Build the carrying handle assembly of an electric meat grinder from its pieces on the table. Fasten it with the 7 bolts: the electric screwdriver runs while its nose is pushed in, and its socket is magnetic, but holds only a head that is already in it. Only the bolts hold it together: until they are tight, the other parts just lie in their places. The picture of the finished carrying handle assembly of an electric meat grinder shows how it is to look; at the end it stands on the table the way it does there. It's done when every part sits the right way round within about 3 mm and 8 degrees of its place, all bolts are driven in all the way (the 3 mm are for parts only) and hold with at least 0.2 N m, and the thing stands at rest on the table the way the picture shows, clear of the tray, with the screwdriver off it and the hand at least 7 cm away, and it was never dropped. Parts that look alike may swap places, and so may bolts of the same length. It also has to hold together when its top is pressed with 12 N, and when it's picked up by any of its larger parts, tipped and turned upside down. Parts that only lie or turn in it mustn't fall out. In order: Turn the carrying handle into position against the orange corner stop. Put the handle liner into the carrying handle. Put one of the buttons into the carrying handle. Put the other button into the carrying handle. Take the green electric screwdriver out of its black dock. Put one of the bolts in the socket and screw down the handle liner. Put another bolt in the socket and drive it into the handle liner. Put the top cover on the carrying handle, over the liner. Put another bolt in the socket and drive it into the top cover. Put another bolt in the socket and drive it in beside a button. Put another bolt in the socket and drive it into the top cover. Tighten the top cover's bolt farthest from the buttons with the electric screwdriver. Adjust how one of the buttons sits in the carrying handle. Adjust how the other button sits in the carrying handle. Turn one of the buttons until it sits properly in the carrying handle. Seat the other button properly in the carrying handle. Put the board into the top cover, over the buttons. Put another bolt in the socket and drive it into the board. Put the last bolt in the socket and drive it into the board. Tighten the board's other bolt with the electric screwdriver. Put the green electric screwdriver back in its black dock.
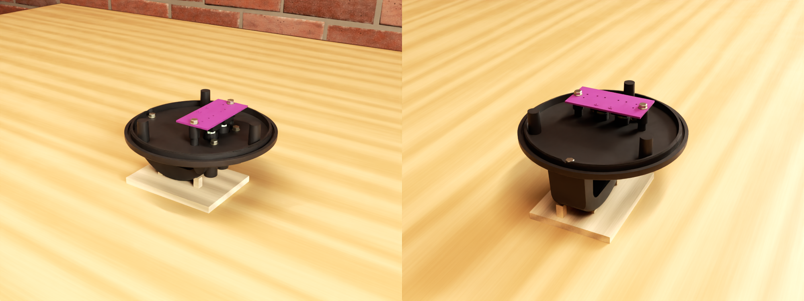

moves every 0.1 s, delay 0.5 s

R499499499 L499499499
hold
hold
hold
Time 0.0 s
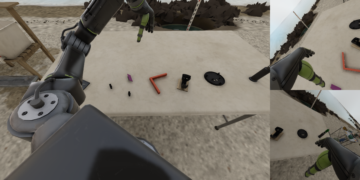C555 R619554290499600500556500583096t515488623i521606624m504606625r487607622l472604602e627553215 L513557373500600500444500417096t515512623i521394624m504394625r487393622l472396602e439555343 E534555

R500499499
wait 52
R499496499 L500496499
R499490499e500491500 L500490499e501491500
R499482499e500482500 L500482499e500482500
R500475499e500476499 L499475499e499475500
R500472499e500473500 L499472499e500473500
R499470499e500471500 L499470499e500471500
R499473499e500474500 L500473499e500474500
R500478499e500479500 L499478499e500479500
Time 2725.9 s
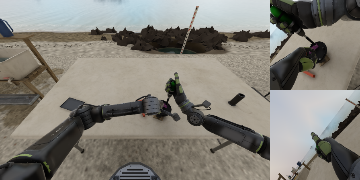C545 R537583346407479531536479591000t567595580i522547583m505536571r489535570l472543574e623584259 L531625326499600500450499413000t532423594i529390621m506460564r490462559l478462555e444594302 E500545

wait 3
Ri500500499m500502501r500501500
R499499499
R499498499i500499498m500501498r500501497
R500497498i500499498m500501496
R501496498
R501496497
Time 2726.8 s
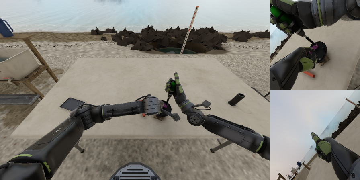C545 R537583346407480531535479591000t567595580i522547583m505536571r489535570l472543574e623584259 L531625327499600500450499413000t532423594i529390621m506460564r490462559l478462555e444594303 E500545

R501496497
hold
R499498499
hold
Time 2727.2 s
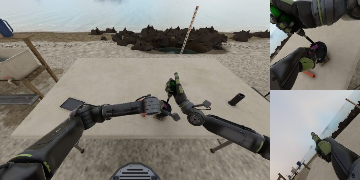C545 R537583346407479531536479591000t567595580i522547583m505536571r489535570l472543574e624584258 L531625327499600500450499413000t532423594i529390621m506460564r490462559l478462555e444594302 E500545

hold
hold
hold
hold
hold
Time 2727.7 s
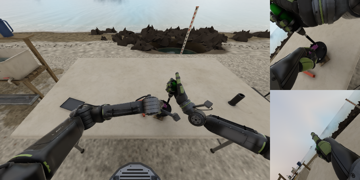C545 R537582345407479531536479591000t567595580i522547583m505536571r489535570l472543574e624583258 L531625327499600500450499413000t532423594i529390621m506460564r490462559l478462555e444594302 E500545

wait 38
R500498500
hold
hold
hold
R499499499
R499500500
hold
hold
R499499498
R499500498
hold
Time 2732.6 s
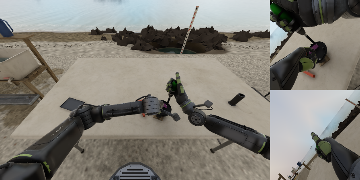C545 R538582346407479531536479591000t567595580i522547583m505536571r489535570l472543574e624583258 L531625326499600500450499413000t532423594i529390621m506460564r490462559l478462555e444594302 E500545

R499498499
hold
hold
hold
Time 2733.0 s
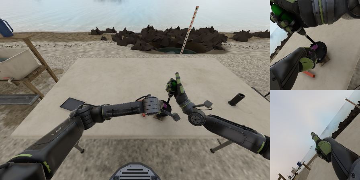C545 R538583345407479531536479591000t567595580i522547583m505536571r489535570l472543574e624583258 L531625326499600500450499413000t532423594i529390621m506460564r490462559l478462555e444594302 E500545

hold
hold
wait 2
R499497499
R499496499
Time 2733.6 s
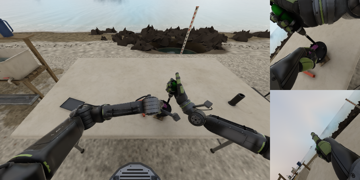C545 R538583346407479531536479591000t567595580i522547583m505536571r489535570l472543574e624583258 L531625326499600500450499413000t532423594i529390621m506460564r490462559l478462555e444594302 E500545

hold
hold
hold
hold
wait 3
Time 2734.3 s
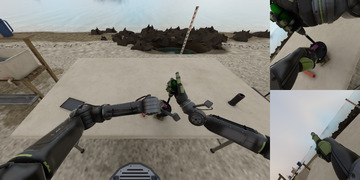C545 R538582346407479531536479591000t567595580i522547583m505536571r489535570l472543574e624583258 L531625326499600500450499413000t532423594i529390621m506460564r490462559l478462555e444594302 E500545

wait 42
R499499500
hold
R499499499
R499500498
hold
R498500499
hold
R499498499
hold
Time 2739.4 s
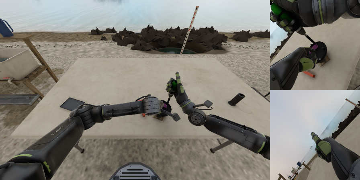C545 R538583346407479531536479591000t567595580i522547583m505536571r489535570l472543574e624583258 L531625326499600500450499413000t532423594i529390621m506460564r490462559l478462555e444594302 E500545

hold
hold
hold
hold
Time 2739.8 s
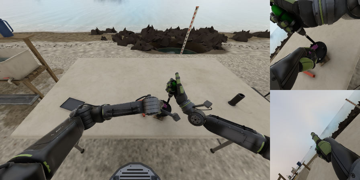C545 R538583346407479531536479591000t567595580i522547583m505536571r489535570l472543574e624583258 L531625327499600500450499413000t532423594i529390621m506460564r490462559l478462555e444594302 E500545

hold
hold
R499497500
R499496500
hold
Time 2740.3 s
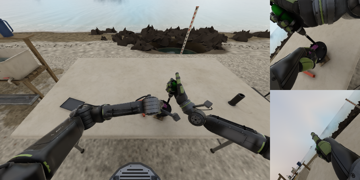C545 R538583346407479531536479591000t567595580i522547583m505536571r489535570l472543574e624583258 L531625326499600500450499413000t532423594i529390621m506460564r490462559l478462555e444594302 E500545

hold
hold
hold
hold
hold
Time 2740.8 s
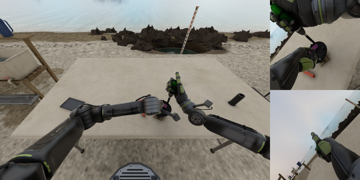C545 R538582346407479531536479591000t567595580i522547583m505536571r489535570l472543574e624583258 L531625326499600500450499413000t532423594i529390621m506460564r490462559l478462555e444594302 E500545

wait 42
R498498498
hold
hold
R499499499
hold
hold
R499500499
hold
R499500498
hold
R499500498
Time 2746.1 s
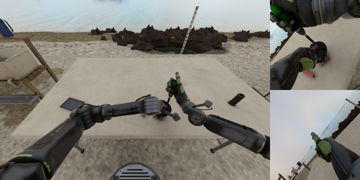C545 R538582346407479531536479591000t567595580i522547583m505536571r489535570l472543574e624583258 L531625326499600500450499413000t532423594i529390621m506460564r490462559l478462555e444594302 E500545

R499498499
hold
hold
hold
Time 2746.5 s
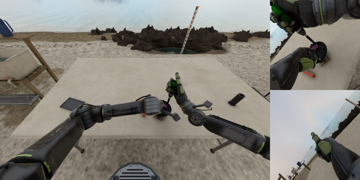C545 R538583345407479531536479591000t567595580i522547583m505536571r489535570l472543574e624583258 L531625326499600500450499413000t532423594i529390621m506460564r490462559l478462555e444594302 E500545

hold
hold
hold
R498497499
R498496499
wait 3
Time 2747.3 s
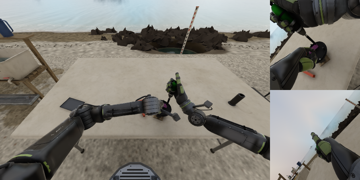C545 R538583346407479531536479591000t567595580i522547583m505536571r489535570l472543574e624583258 L531625326499600500450499413000t532423594i529390621m506460564r490462559l478462555e444594302 E500545

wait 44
R499498499
hold
hold
hold
R499499499
R499500499
hold
R499500499
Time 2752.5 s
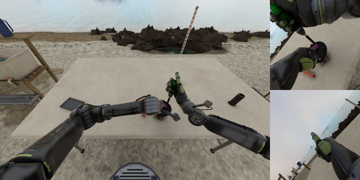C545 R538582346407479531536479591000t567595580i522547583m505536571r489535570l472543574e624583258 L531625326499600500450499413000t532423594i529390621m506460564r490462559l478462555e444594302 E500545

hold
R499500499
hold
R499498499
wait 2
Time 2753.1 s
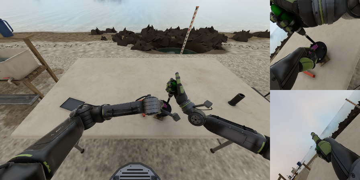C545 R538583346407479531536479591000t567595580i522547583m505536571r489535570l472543574e624584258 L531625326499600500450499413000t532423594i529390621m506460564r490462559l478462555e444594302 E500545

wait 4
R499498499
R499497499
R499496499
hold
R499498499
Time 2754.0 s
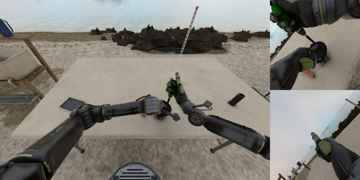C545 R538583346407479531536479591000t567595580i522547583m505536571r489535570l472543574e624584258 L531625326499600500450499413000t532423594i529390621m506460564r490462559l478462555e444594302 E500545

hold
hold
hold
hold
hold
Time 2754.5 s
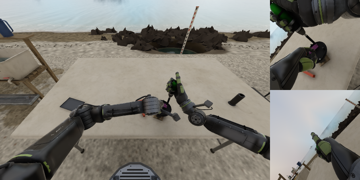C545 R538582346407479531536479591000t567595580i522547583m505536571r489535570l472543574e624583258 L531625326499600500450499413000t532423594i529390621m506460564r490462559l478462555e444594302 E500545

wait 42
R499499499
hold
R499500499
hold
R498500499
hold
hold
R499498499
hold
hold
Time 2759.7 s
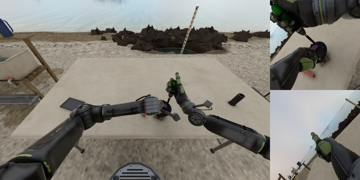C545 R538583346407479531536479591000t567595580i522547583m505536571r489535570l472543574e624584258 L531625326499600500450499413000t532423594i529390621m506460564r490462559l478462555e444594302 E500545

hold
hold
hold
R499498499
R499497499
R499496499
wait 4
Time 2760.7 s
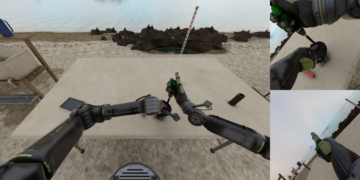C545 R538583346407479531536479591000t567595580i522547583m505536571r489535570l472543574e624584258 L531625326499600500450499413000t532423594i529390621m506460564r490462559l478462555e444594302 E500545

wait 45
R499498498
hold
hold
hold
R499499499
R499500499
